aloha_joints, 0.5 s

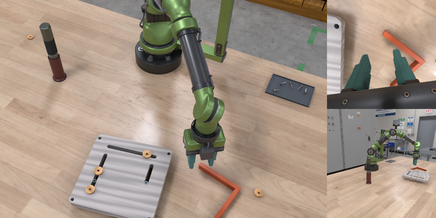R joints -34 41 9 79 -26 72 -11, 389 322 87, -1 0 -100, -58 82 0, 42. Camera 917 466 957, -57 -28 -77, -44 90 1
[-0.592, 0.715, 0.152, 1.375, -0.462, 1.254, -0.201, 0.45]

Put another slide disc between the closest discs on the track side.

[-0.785, 0.974, 0.155, 0.952, -0.561, 1.451, -0.224, 0.45]
